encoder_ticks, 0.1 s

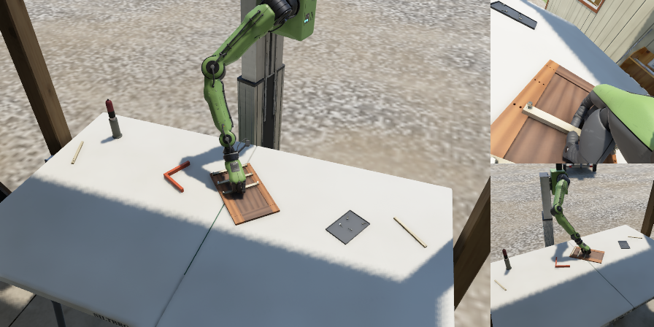R joints -37 51 68 -6 78, 214 -586 5, 5 0 -100, 80 -60 4, 0, tips 17 36 106, 19 54 108, 6 44 64, -10 42 57. Torso joints 820. Base. Camera 995 -1527 1197, -48 59 -65, 79 62 -1
1622,2624,2825,1976,2933,0,17,36,106,19,54,108,6,44,64,-10,42,57,820,0,0,2048

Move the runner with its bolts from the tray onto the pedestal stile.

1622,2624,2825,1977,2934,6,17,31,107,18,61,108,6,44,68,-10,42,60,820,0,0,2048
